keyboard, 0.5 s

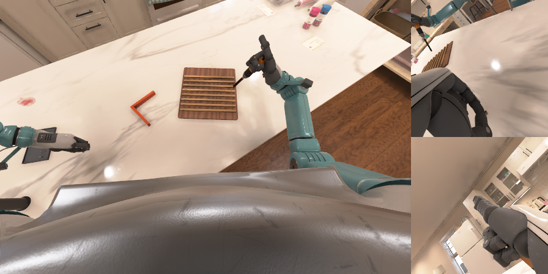R 119 309 359, -92 -16 -37, -27 -42 86, 0, tips 65 95 79, 22 38 60, 5 36 56. L -473 518 155, 6 100 1, -98 7 -20, 0, tips 18 -39 106, 19 -51 108, 7 -45 63. Base. Head -4 68. Camera 548, 0 93 38, 100 0 0

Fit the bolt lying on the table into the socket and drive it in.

R> a67 f15 s39 i7 q5 l9 L> d32 r3 w23 k3 q1
